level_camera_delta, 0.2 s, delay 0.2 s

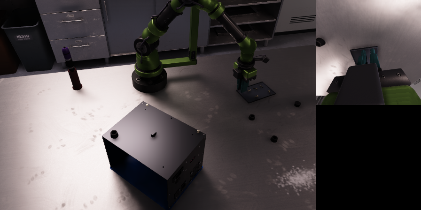R 345 786 924, 7 100 3, -42 0 91, 14. Camera 1587, -3 69 72, 100 4 0

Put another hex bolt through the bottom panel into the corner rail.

R506503502500500500499
